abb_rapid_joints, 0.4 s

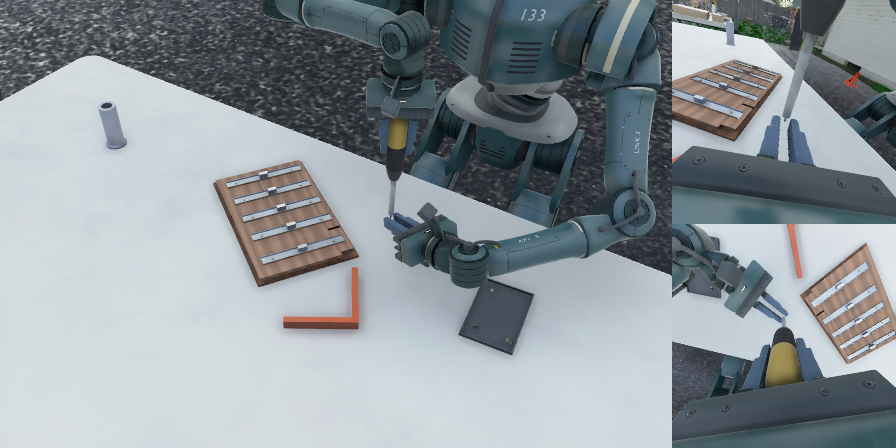R joints 103 23 -87 99 -76 96 47, 419 -45 1002, -1 0 -100, 50 -86 0, 33. L joints 46 23 -59 74 -56 74 -87, 423 -34 830, -40 -88 -27, -91 41 0, 12. Torso joints 329. Base. Camera 1266 364 1692, -62 -39 -68, -54 84 1
T_ROB_R: MoveAbsJ [103.2,22.9,-86.6,99.2,-76.5,96.3,47.0], vmax, fine, tool0;
T_ROB_R: g_MoveTo 32.6;
T_ROB_L: MoveAbsJ [46.3,22.6,-58.7,74.1,-56.3,73.8,-87.3], vmax, fine, tool0;
T_ROB_L: g_MoveTo 12.3;
Set_torso [328.8];
Set_base [0.0,0.0,0.0];

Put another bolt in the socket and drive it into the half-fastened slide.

T_ROB_R: MoveAbsJ [103.6,25.1,-86.1,100.8,-75.9,96.9,46.6], vmax, fine, tool0;
T_ROB_R: g_MoveTo 0.3;
T_ROB_L: MoveAbsJ [48.2,25.4,-59.3,74.8,-56.2,75.3,-82.3], vmax, fine, tool0;
Set_base [0.0,-0.1,0.0];
